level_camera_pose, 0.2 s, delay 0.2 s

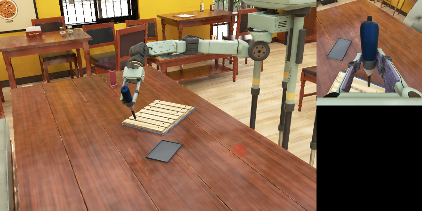R -152 523 1318, -19 66 -73, -97 -2 23, 37. Base. Camera 690, -2 39 92, 100 5 0
R462631580481566427403498523037 B500500500

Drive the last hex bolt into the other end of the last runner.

R454628593455546424414499551020
